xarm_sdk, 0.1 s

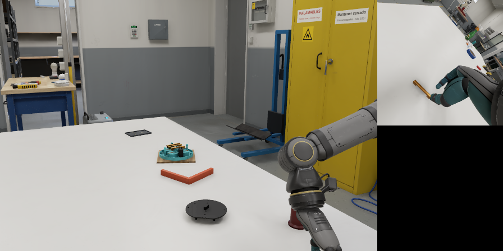R 504 62 37, -1 -7 -100, 22 97 -7, 7, tips 13 25 104, 13 53 105, 6 37 62. Base. Camera 939 478 448, -37 -90 -23, -92 39 -1
arm.set_servo_cartesian([503.8, 62.4, 37.0, -176.2, 0.0, 167.3])
arm.set_gripper_position(79)
arm.move_thumb(12.6, 24.9, 104.4)
arm.move_index(13.1, 53.2, 105.4)
arm.move_middle(5.5, 36.7, 62.0)
base.move(0.0, 0.0, 0.0)

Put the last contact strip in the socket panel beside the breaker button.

arm.set_servo_cartesian([504.3, 61.9, 36.4, -176.1, -0.9, 167.3])
arm.set_gripper_position(72)
arm.move_thumb(12.7, 25.7, 104.4)
arm.move_index(13.0, 52.3, 105.4)
arm.move_middle(5.5, 36.7, 62.1)
base.move(0.1, 0.2, 0.0)
